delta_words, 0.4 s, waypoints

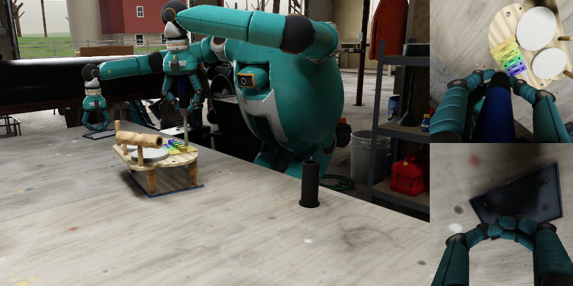R -490 358 1538, 0 100 0, 88 0 48, 0, tips 0 -6 129, 12 4 130, -12 4 130. L -87 177 1029, 5 100 2, -99 4 14, 17, tips 0 18 145, 12 -18 146, -12 -15 147. Base. Camera 383, -1 26 96, 100 3 0

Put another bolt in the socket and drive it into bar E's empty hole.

R up 3 away 1 tipaway 0t500501499i500499499m500499499 L up 1 tipaway 0 close 15t500474487i500526487m500515494 B500500500
